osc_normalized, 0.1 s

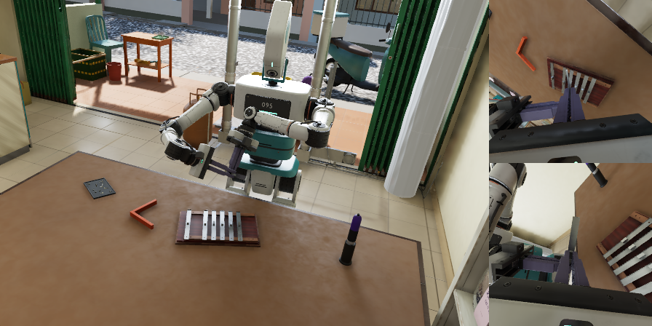R 428 -63 958, -49 73 -47, 57 -14 -81, 7. L 395 -75 942, 56 -14 -81, -49 73 -47, 3. Base. Camera 1714 267 1703, -87 -19 -46, -26 96 9

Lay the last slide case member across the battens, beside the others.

[0.000, 0.000, 0.000, 0.000, 0.000, 0.000, 0.93, 0.000, 0.000, 0.000, 0.000, 0.000, 0.000, 0.67, 0.000, 0.000, 0.000]
